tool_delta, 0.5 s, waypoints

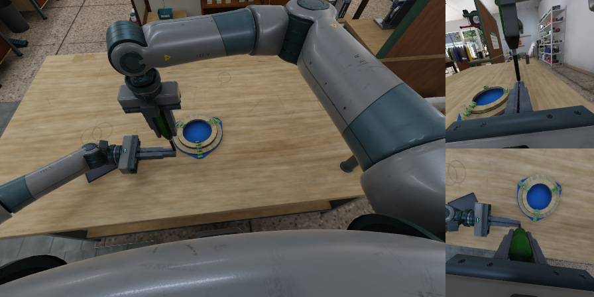R -166 462 327, -1 100 2, 99 1 11, 34. L -177 593 329, 99 12 11, 12 -1 -99, 2. Camera 680, 0 86 50, 100 0 0

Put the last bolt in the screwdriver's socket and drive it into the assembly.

R502500504500500500490 L501500500500500500498
